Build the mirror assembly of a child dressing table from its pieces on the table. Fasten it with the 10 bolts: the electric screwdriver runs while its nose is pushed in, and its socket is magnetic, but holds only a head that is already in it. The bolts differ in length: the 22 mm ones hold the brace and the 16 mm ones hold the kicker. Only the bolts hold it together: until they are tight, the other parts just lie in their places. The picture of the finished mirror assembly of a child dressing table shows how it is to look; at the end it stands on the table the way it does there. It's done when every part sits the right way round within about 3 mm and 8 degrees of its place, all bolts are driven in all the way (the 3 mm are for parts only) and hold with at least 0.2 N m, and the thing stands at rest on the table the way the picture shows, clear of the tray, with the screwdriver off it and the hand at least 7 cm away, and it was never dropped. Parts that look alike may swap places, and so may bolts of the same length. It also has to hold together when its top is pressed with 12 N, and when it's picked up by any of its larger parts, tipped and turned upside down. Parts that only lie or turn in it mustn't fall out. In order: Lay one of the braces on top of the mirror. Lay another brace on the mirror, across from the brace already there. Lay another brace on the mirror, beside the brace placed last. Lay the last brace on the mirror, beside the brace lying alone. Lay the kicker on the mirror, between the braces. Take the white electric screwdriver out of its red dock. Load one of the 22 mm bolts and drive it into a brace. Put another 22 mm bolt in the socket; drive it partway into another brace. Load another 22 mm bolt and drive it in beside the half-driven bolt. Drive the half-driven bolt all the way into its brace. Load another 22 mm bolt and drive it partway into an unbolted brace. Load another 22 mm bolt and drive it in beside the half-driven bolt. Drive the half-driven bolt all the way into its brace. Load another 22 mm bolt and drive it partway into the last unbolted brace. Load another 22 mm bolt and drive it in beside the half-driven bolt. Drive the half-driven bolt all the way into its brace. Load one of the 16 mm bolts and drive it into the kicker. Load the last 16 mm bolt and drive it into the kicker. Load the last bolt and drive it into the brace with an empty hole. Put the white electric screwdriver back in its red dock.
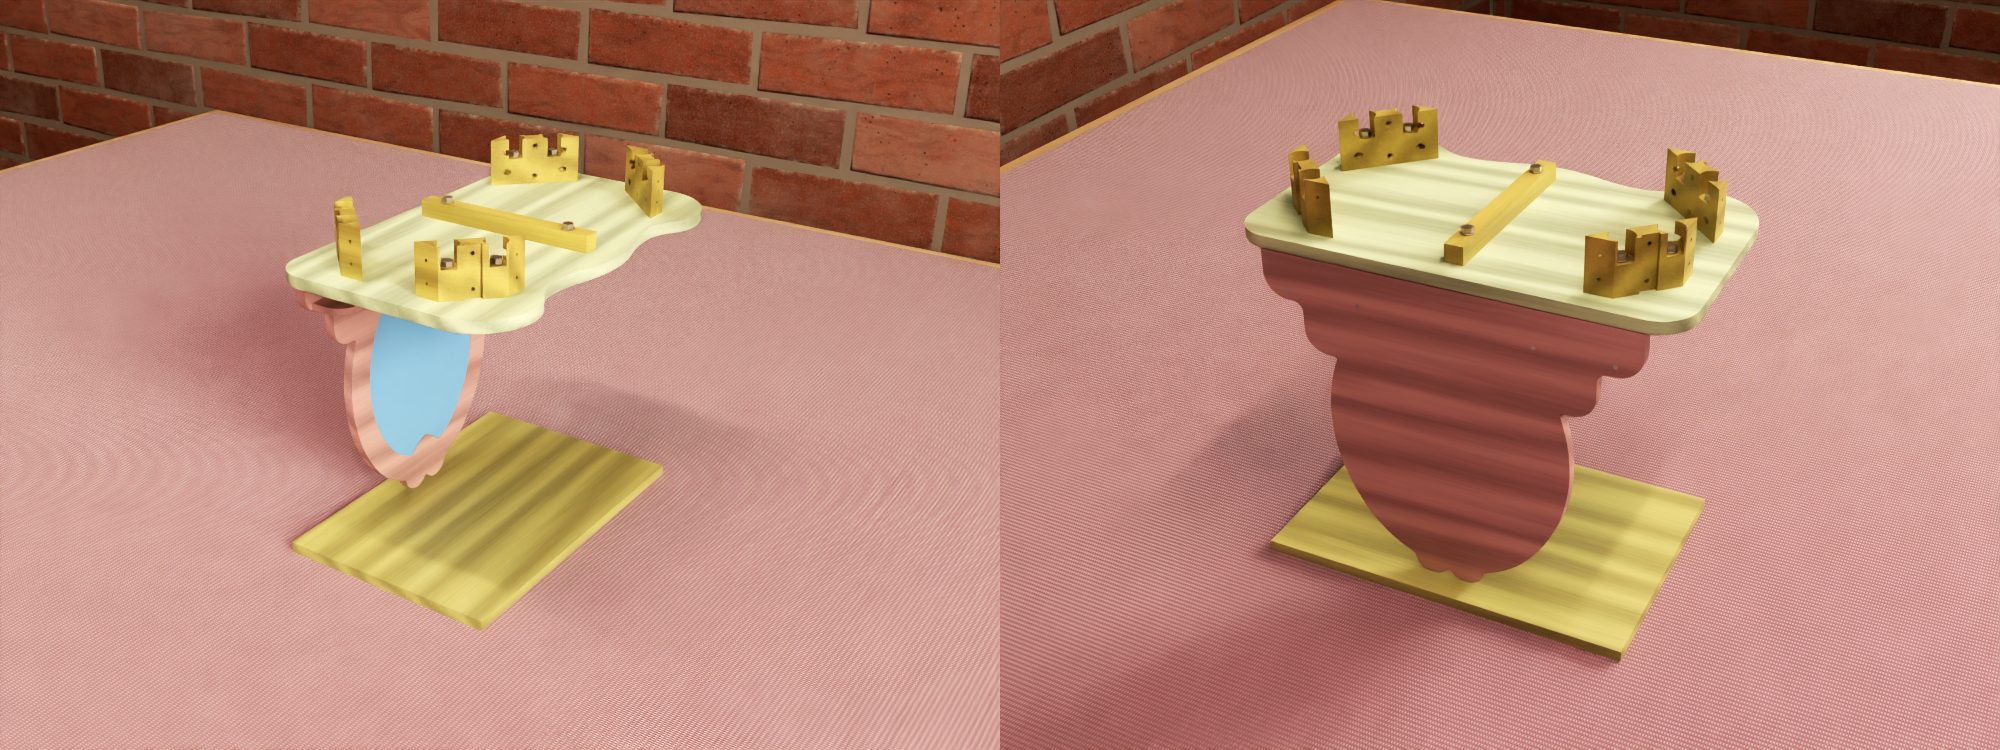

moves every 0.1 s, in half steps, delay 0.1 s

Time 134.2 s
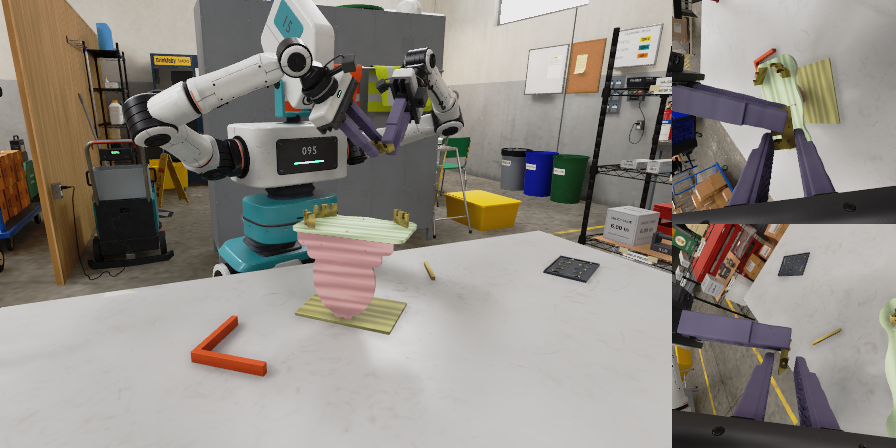C516 R521524489565565540467571437026e409508460 L527524486468571437534571562026e582512585

hold
hold
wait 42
L500500500500500500516
hold
hold
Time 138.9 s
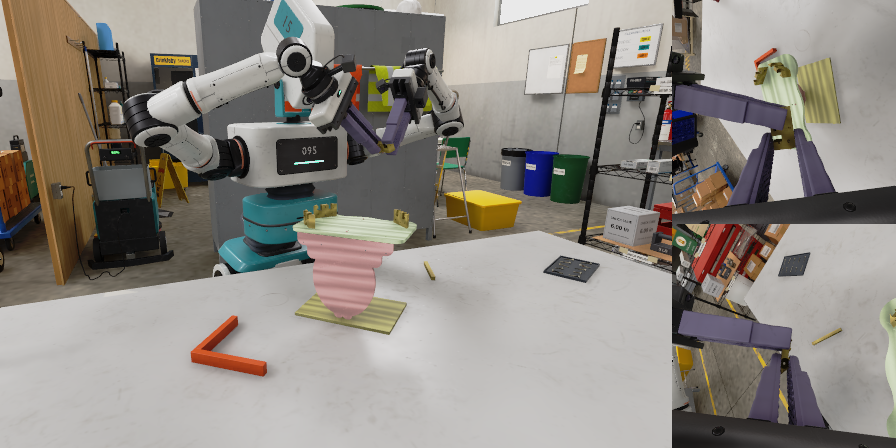C516 R521524489565565540467571438009e409508460 L527524486468570437534571562028e582512585

hold
hold
L500498502
L504492507502500500490
R502500498 L509482516
R500504492496496501500 L515476524500496500500
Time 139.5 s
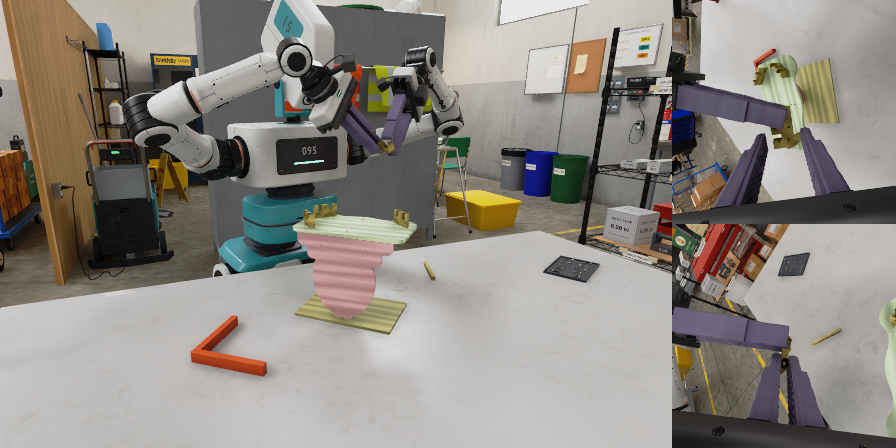C516 R521524489565565540467571437009e409508460 L528523487468571437534570562042e582512585

R500510482492490500500 L518478527500490500500
R499516464484484501500 L519494525502480500500
R498522439474474501500 L520522516504466501500
R499530423467466500500 L523544512505454503500e500486531
R503536414464462501500 L522558510505446505500
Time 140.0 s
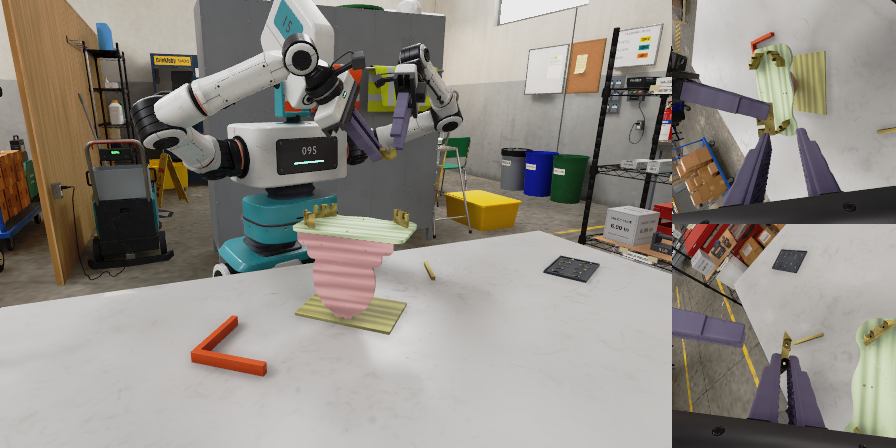C516 R521528479558571539479560423009e413509460 L533523494481572433520569569032e583509592

R503538412462462504500 L522562510507442505500
R500538410460462504500 L522564510507440503500
R498540407460460502500 L520564510507440503500
R499540404460460502500 L521564512507442505500
R502538406462462502500 L521562514507442505500
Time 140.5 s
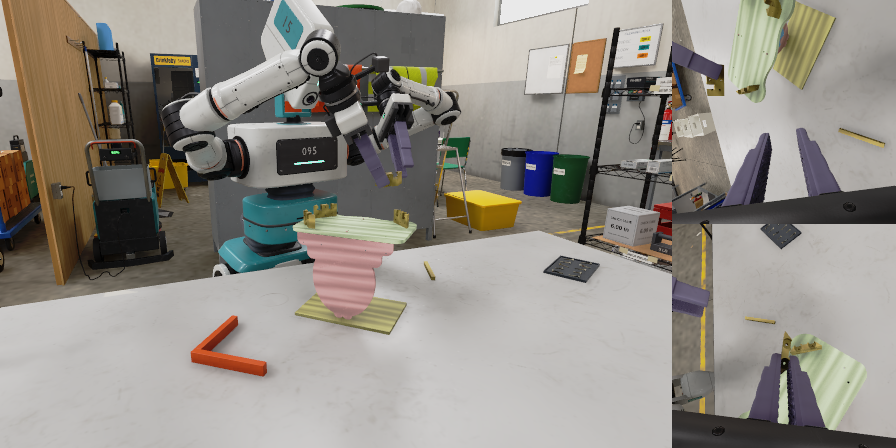C516 R521538454544585531512528405009e427511460 L538540496515576436477565572032e581504592

R501536412464466501500 L520564516507440505500e471476449
R498534427470472502500 L516566517507440503500
R499532453478480500500 L516564517507440503500
R501524475488490500500 L516564517507440505500
R500514488494496501500 L516564519507442505500
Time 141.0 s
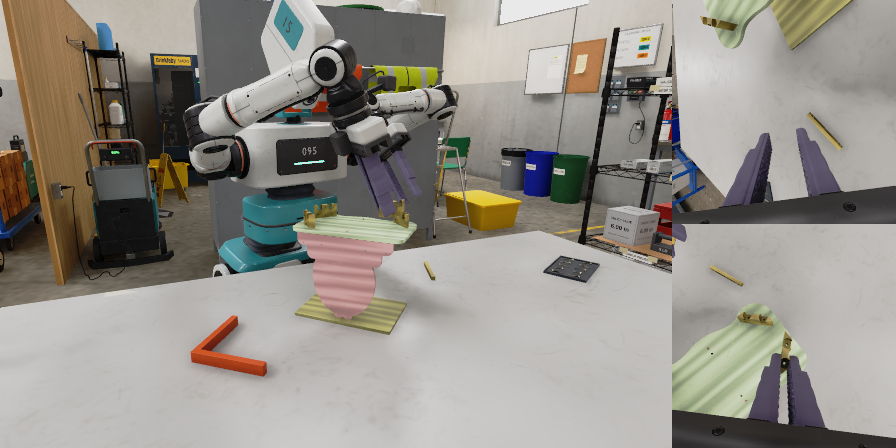C516 R521548436536591518537503407009e437512462 L542558500543580458439560551032e574500577

R501506496 L516566519507442505500
L514566518507442503500
L511564516505444503500
L511564514505452503500e476512460
L508562511504464501500e476500470
